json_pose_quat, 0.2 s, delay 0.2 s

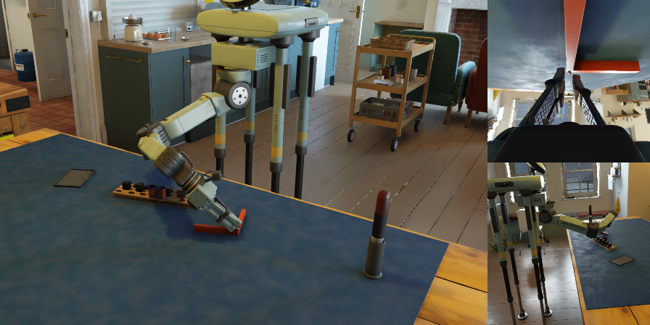R 713 327 45, -29 68 -67, -92 -39 0, 13. Base. Camera 1727 980 707, -79 -49 -37, -53 85 2
{"arm": {"position": [0.713, 0.327, 0.045], "rotation": [0.225, -0.762, 0.504, 0.339], "gripper": 0.013}, "base": [0.000, 0.000, 0.000]}

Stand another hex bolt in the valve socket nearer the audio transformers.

{"arm": {"position": [0.715, 0.323, 0.040], "rotation": [0.292, -0.708, 0.469, 0.440]}}
